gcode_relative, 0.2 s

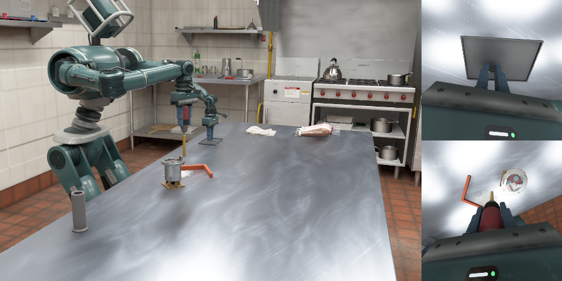R 486 -110 236, 2 -1 -100, -33 -95 0, 36. L 372 546 18, 0 -1 -100, -16 -99 1, 14. Base. Camera 1095 -1598 553, -31 92 -24, 95 32 1

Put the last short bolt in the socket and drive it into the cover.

T1 G91 G1 X0.0 Y0.0 Z0.0 A0.0 B0.0 C0.0 S0.0
T2 G91 G1 X0.5 Y0.8 Z-1.9 A0.0 B0.0 C0.0 S9.4
